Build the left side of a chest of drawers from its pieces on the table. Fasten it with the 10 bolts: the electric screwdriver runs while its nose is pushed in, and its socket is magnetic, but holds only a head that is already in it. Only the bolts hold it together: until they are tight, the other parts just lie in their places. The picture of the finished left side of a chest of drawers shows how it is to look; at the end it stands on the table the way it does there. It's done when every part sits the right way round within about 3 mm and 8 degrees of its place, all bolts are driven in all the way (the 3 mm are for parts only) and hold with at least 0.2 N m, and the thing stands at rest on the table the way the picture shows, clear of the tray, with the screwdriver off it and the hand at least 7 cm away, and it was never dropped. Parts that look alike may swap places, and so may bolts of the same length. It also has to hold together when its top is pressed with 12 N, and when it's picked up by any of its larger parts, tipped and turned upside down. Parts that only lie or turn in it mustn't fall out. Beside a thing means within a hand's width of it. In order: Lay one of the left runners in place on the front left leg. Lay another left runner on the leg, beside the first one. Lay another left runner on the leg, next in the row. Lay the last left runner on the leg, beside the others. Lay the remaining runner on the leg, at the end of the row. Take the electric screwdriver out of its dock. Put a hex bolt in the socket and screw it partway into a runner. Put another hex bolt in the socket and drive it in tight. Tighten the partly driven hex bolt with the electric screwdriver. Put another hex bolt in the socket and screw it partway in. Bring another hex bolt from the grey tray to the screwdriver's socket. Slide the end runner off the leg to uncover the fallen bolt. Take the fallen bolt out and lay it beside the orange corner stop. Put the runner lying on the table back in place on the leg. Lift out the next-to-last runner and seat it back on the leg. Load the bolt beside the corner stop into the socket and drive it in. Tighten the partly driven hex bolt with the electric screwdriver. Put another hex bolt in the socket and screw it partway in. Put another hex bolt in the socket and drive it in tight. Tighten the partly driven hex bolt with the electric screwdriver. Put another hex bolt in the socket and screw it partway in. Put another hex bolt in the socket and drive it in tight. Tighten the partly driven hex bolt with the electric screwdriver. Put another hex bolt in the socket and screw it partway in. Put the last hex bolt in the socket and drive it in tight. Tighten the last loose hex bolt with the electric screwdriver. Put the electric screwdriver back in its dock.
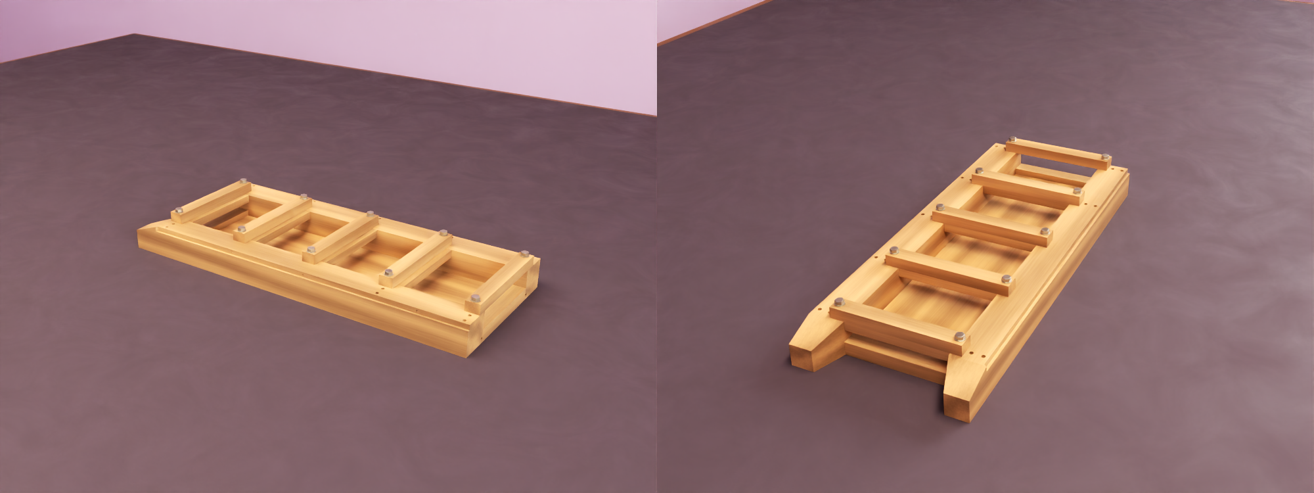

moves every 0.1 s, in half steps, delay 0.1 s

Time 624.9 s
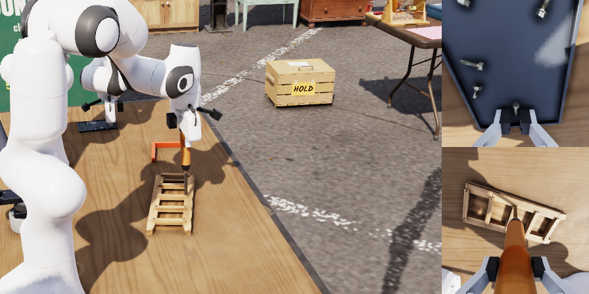C525 R476679635501600501532500405035e422572545 L393730784500600500480500598010e375581737

hold
hold
hold
hold
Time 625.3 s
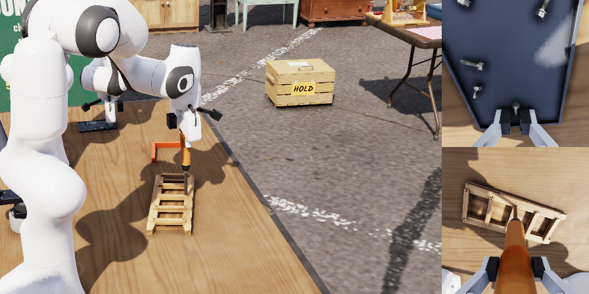C525 R476679635501600501532500405035e422572545 L393730784500600500480500598010e375581737

hold
hold
R500508498
hold
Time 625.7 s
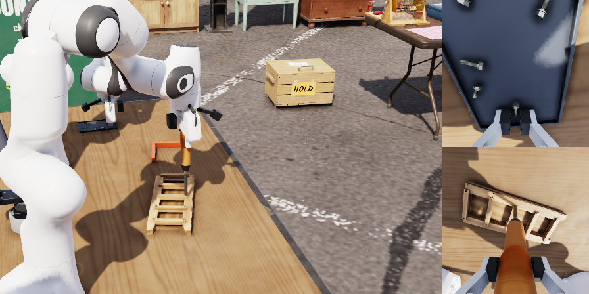C525 R476679635501600501532500405035e422572545 L393730784500600500480500598010e375581737

hold
R500502500
R500498500
R500496500
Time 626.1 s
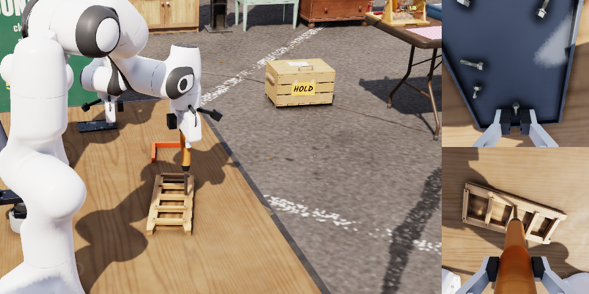C525 R476679635500600501532500405035e422571545 L393730784500600500480500598010e375581737

hold
R500498500
hold
hold
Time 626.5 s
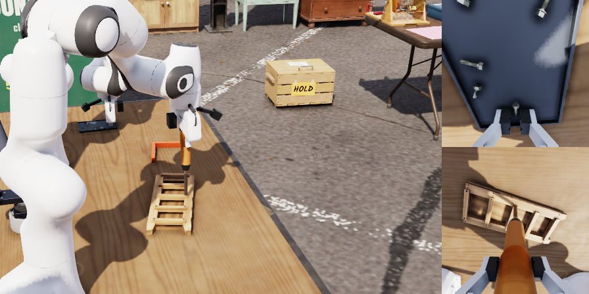C525 R476678635501600501532501405035e422571544 L393730784500600500480500598010e375581737

Le489500506
hold
hold
L500500500
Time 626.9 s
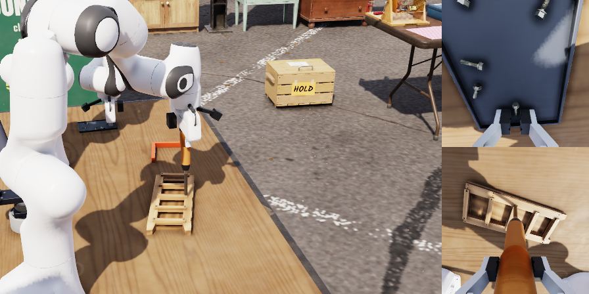C525 R476678635501600501532501405035e422571544 L394730784500600500480500598010e373581738

hold
hold
L500500500
hold
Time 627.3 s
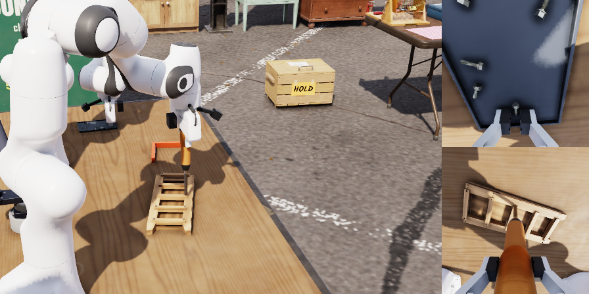C525 R476678635501600501532500405035e422571544 L393730784500600500480500598010e373581738

hold
L500500500500500500490
hold
hold
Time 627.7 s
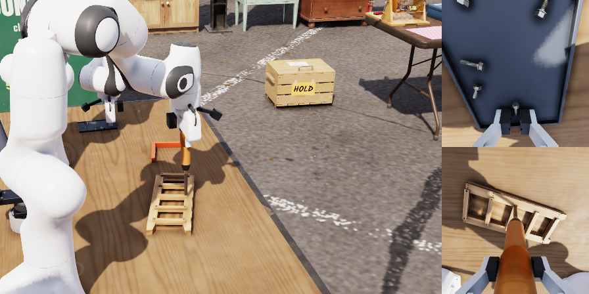C525 R476678635501600501532501405035e422571544 L393730784500600500480500598002e373581738

L500496500
L500488500
L500476500
L500472500
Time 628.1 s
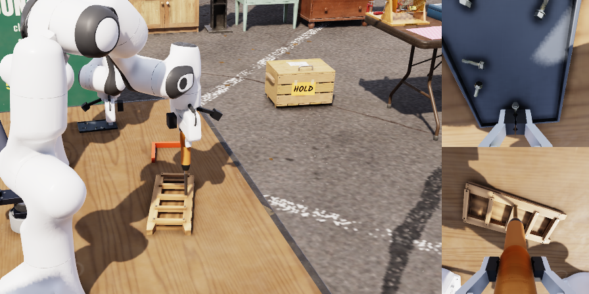C525 R476678635501600501532500405035e422571544 L393729784500600500480500598002e372580735

L500482500
hold
hold
hold
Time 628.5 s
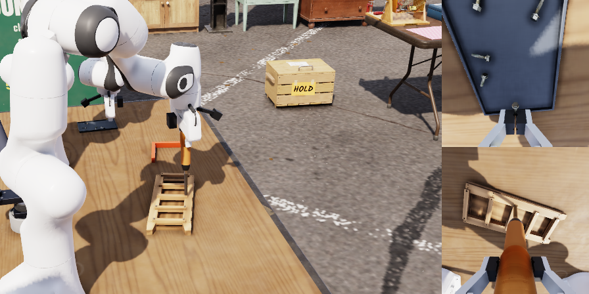C525 R476678635501600501532501405035e422571544 L393725784500600500480500598002e371578733

hold
hold
hold
hold
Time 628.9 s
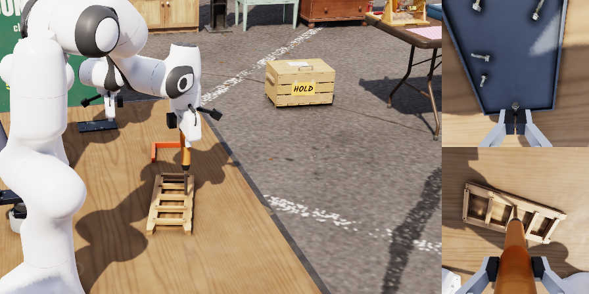C525 R476678635501600501532501405035e422571544 L393725784500600500480500598002e371578733

hold
hold
hold
hold
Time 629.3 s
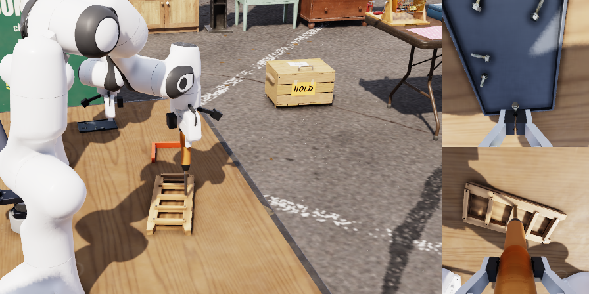C525 R476678635501600501532501405035e422571544 L393725784500600500480500598002e371578733

hold
hold
hold
hold
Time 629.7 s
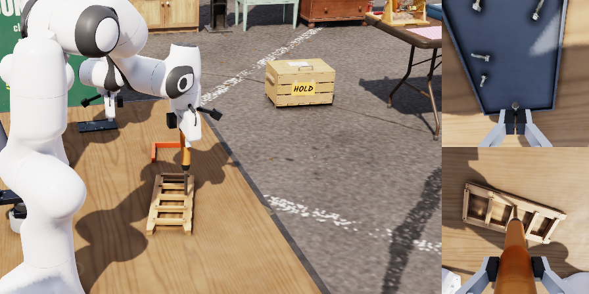C525 R476678635501600501532501405035e422571544 L393725784500600500480500598002e371578733

hold
hold
hold
hold
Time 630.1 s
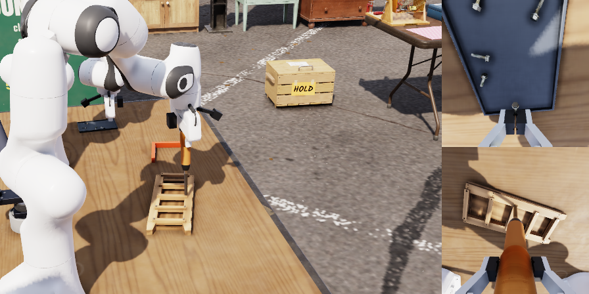C525 R476678635501600501532501405035e422571544 L393725784500600500480500598002e371578733

hold
hold
hold
hold
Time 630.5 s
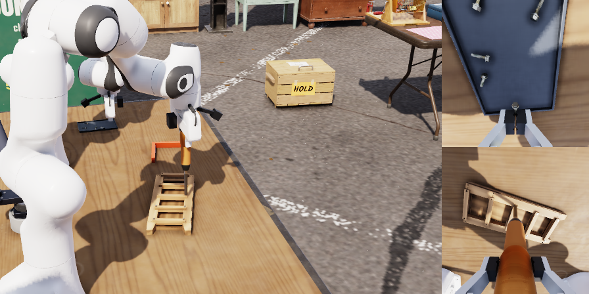C525 R476678635501600501532501405035e422571544 L393725784500600500480500598002e371578733

hold
R500498500500500498500 L500498500
R497498507496500497500 L502494498500498500500
R494500519491500496500 L507490495498496500500
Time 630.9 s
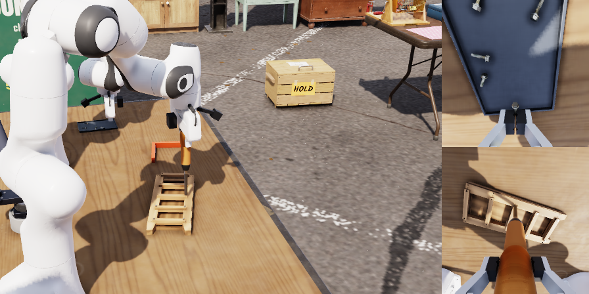C525 R476678635501600501532500405035e422572545 L393725784500600500479500598002e371578733

R488502539479500494500 L523486488492490498500
R483504554471500490500 L539482479484482497500
R482508560468498488500e536540566 L557480466474472495500
R483514558468498488500 L574480455466464496500
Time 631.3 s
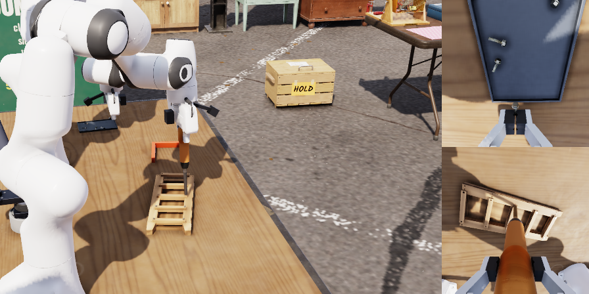C525 R474679643507598481531480407035e428578556 L399722780502600492469508595002e371576729

R483514556467500490500 L586480445462460499500
R482514553469500492500 L589478438459460500500
R487508534479500494500 L587476431457460502500
R495502513 L581476428456460506500
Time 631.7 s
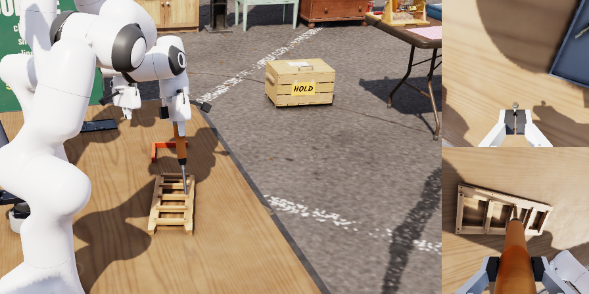C525 R470682655514590458529456415035e432589571 L417718768509594467443532575002e374576727

R499490504498498500500 L578478423455460510500
R499486504 L576478421455462512500
R495476513501494504500 L571478416453466511500
R492468523505488507500 L566478413452466515500
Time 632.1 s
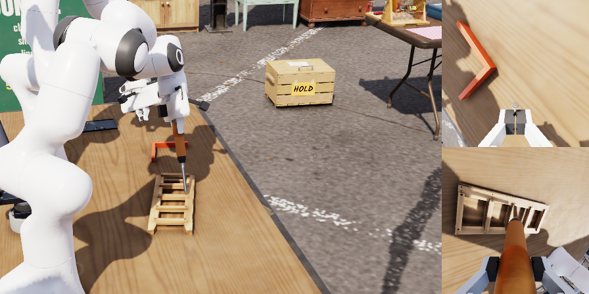C525 R470680656515589457530454416035e432589571 L434713752516580442422546542002e378577728

R489456535508478512500 L558480409451468519500
R488448542509472516500 L554480409453472520500
R485444548513466519500 L547480403453474521500
R482444552514460521500 L544478400451476523500e515516517
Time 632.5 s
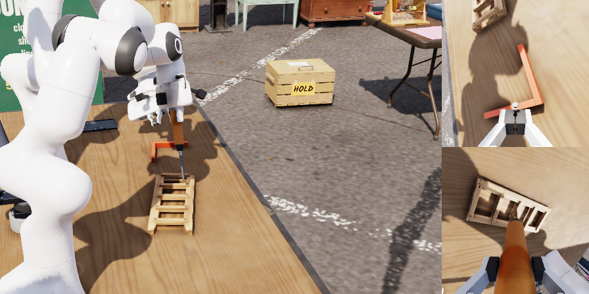C525 R467671664512593465549463421035e431589571 L447708732522559423410542507002e382580730

R483442554517458520500 L536478397450478525500
R484442552517458518500 L530476398450480527500
R486444552517458516500 L526478397452484527500
R485448554517458516500 L521480402454488526500
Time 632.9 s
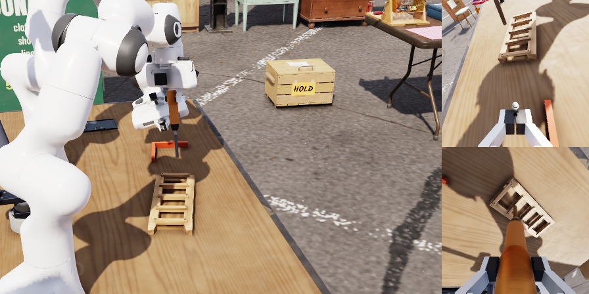C525 R464658675508598480576481438035e432589571 L454703710526534410404521480002e386583733

R487450555518458514500 L517486414463492521500
R486452552518460512500 L514492429472496517500
R485464544517464507500 L511496451482498511500
R487480534513472505500 L507500473
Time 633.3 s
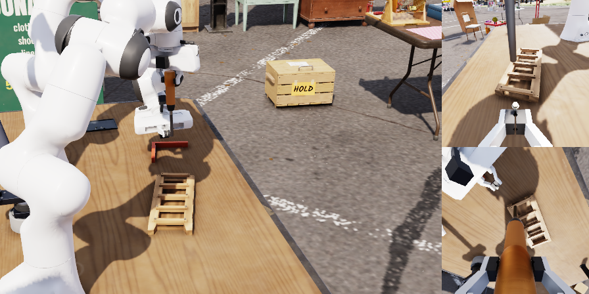C525 R460648687502600494593496464035e433591573 L458701693527515405404501473002e390586734

R493492523509482504500 L502502488
R497502514506488503500 L499502494
R499508506
R498508502 L500500500
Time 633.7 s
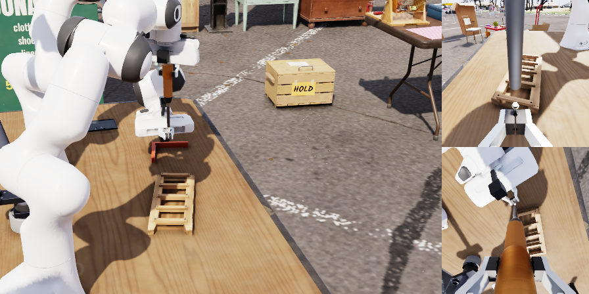C525 R459647691500600500597500476035e434592573 L459701691528513405404500472002e391587734

hold
R500500498
hold
hold
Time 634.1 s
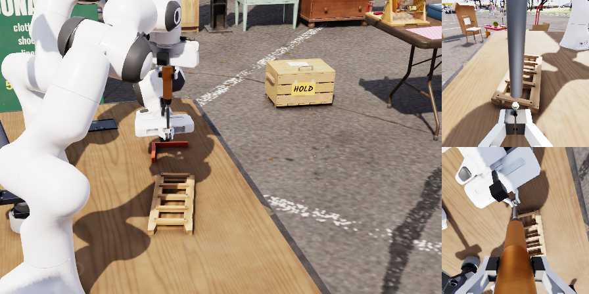C525 R459648691500600501597500476035e434592573 L459701691527513405404500472002e391587734

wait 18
R500500500
R500508500
R502516500
R502516498
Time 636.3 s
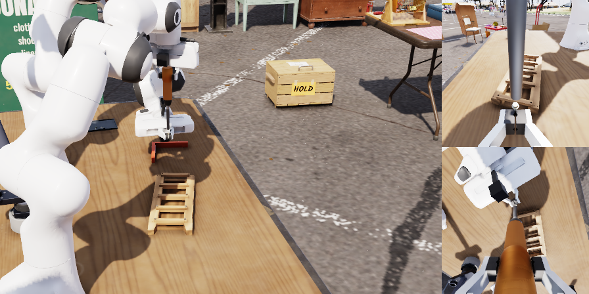C525 R459650691500600500597500476035e434592573 L459701691527513405404500472002e391587734

R502512498
R500506500
R500504500
R500502500
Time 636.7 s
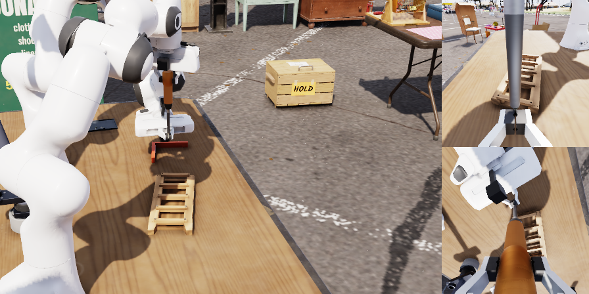C525 R459653691500600501597500476035e435592573 L459701691527513405404500472002e391587734

R500502500500502500500
R500502500500512500500 L500498500
R500502500500522500500
R500502500500526500500
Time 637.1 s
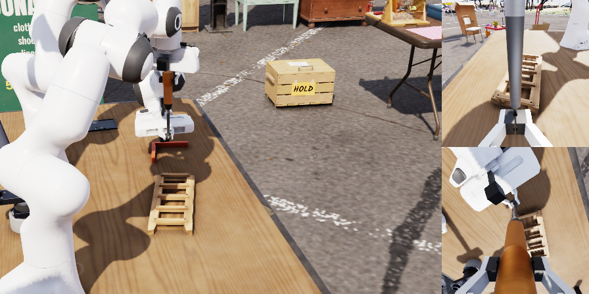C525 R459653691500600501595501468035e434592573 L459701691527514405404499472002e391587734

R500502500500526500500
R498502500500526498500
R498502500500528498500
R500502500500528500500
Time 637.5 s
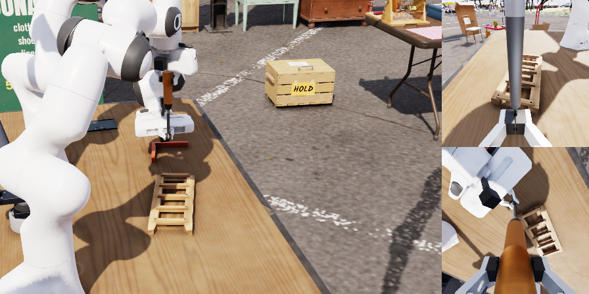C525 R459653691500600501586500449035e433592573 L459701691527514405404500472001e391587734

R502502500500526500500
R500502500500526500500
R500502500500526500500
R500502500500528500500
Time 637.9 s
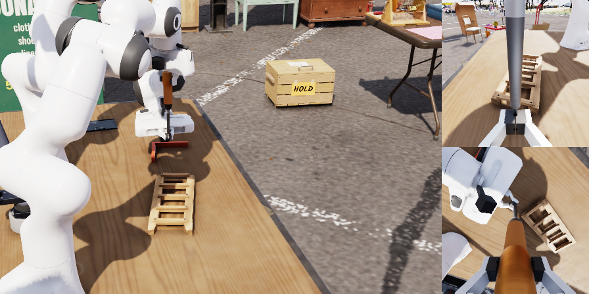C525 R459653691500600501574501432035e433592574 L459701691527514405404500472002e391587734

R500502500500528498500
R498502500500526498500
R500502500500526500500
R500502500500526500500
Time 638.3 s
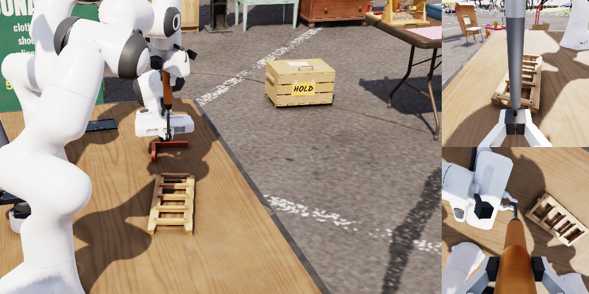C525 R459653691500600500558500418035e432591574 L459701691527514405404500472001e391587734

R500502500500526500500
R500500500500528500500
R500502500500528500500
R500502500500526498500
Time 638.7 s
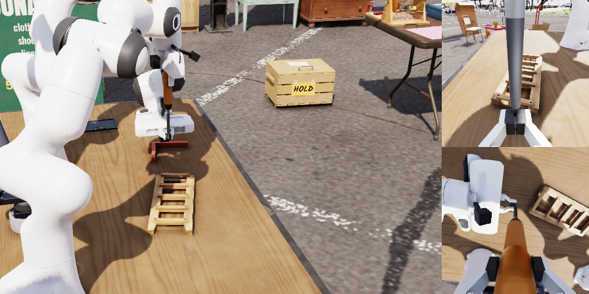C525 R459653691500600500539500408035e431591574 L459701691527514405404500472001e391587734

R500502500500526498500
R500500500500526500500
R502500500500524500500
R500502500500508500500
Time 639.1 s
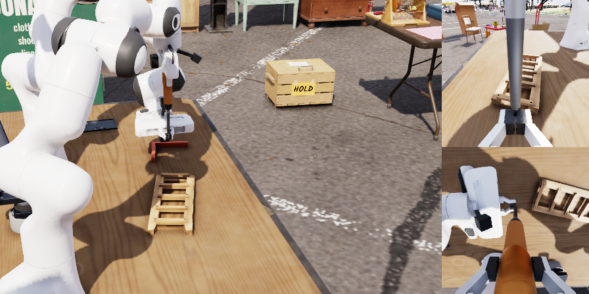C525 R459653691500600500521500402035e430591574 L459701691527514405404500472002e391587734

R500502500500492498500
R500502500500486500500
R500502500500486500500
R500502500500488500500
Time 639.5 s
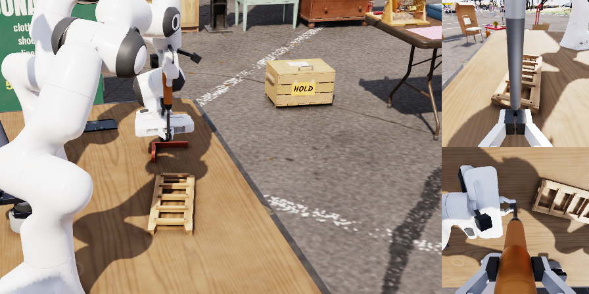C525 R459653691500600500528500404035e431591574 L459701691528514405404499472001e391587734

R500502500500490498500
hold
hold
hold
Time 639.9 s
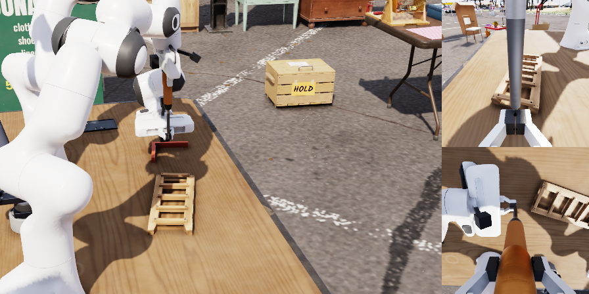C525 R459653691500600500532500405035e431591574 L459701691528514405404500472001e391587734

hold
Re485498503
hold
hold
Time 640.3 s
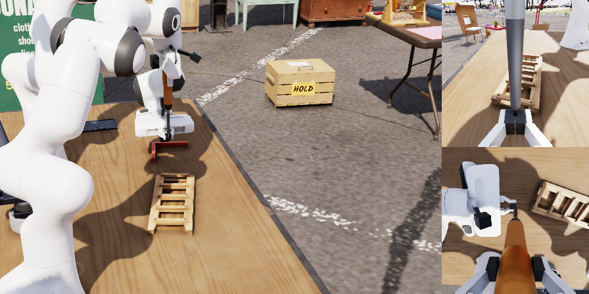C525 R459653691500600500532500405035e429591575 L459701691528514405404499472002e391587734

hold
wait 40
R500500500500496500500
R500500500500490500500
R500502500500486500500
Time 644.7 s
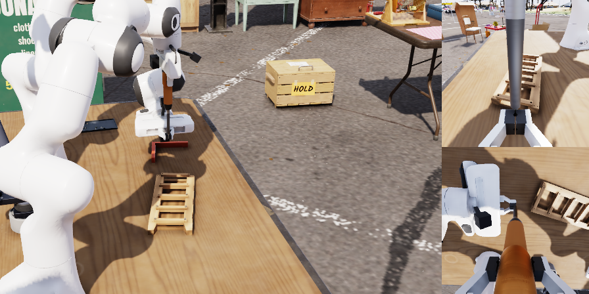C525 R459653691500600500535500406035e429591575 L459701691527514405404500472001e391587734

R500502500500486500500
R500502500500486500500
R500500500500488500500
R500500500500488500500
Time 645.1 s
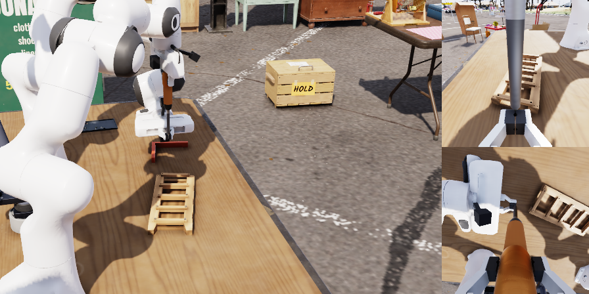C525 R459653691500600500545500411035e429591574 L459701691527514405404500472001e391587734

R500500500500486500500
R500500500500486500500
R500500500500486500500
R500500500500486500500
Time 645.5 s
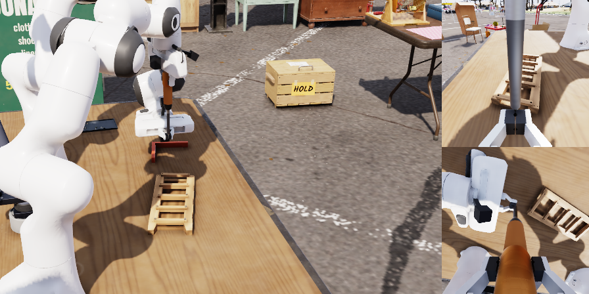C525 R459653691500600500554500416035e430591574 L459701691528514405404500472001e391587734

R500500500500486500500
R500500500500486500500
R500500500500488500500
R500500500500488500500
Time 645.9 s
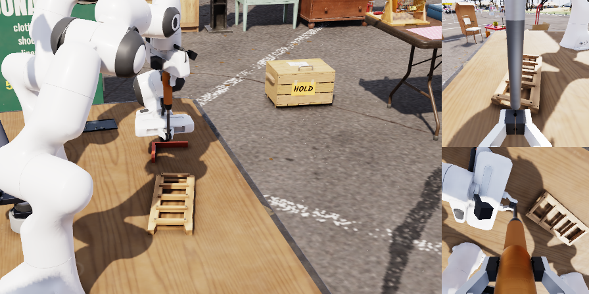C525 R459653691500600500563500422035e430591574 L459701691527514405404500472001e391587734

R500500500500486500500
hold
R500500500500504500500
R500500500500512500500
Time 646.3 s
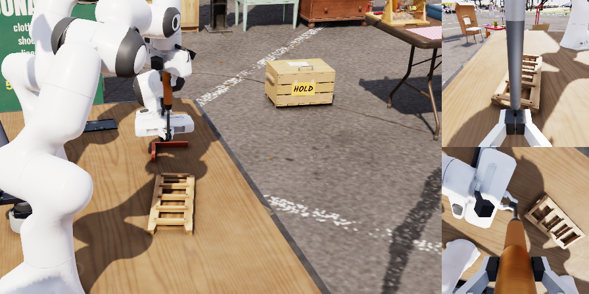C525 R459653691500600500566500425035e430591574 L459701691527514405404500472001e391587734

R500502500500512500500
R500502500500510500500
R500502500500510500500
hold
